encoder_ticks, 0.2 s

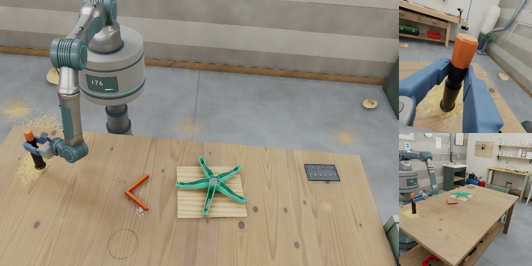R joints 0 80 84 117 -82 165, 485 -217 150, -40 -88 -26, -91 41 1, 31. Torso joints 368. Base. Camera 1512 493 1283, -71 -1 -70, -7 100 6
2046,2959,3001,3385,1113,3926,31,368,0,0,2048

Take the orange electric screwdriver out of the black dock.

2046,2945,3015,3385,1113,3926,22,368,0,0,2048
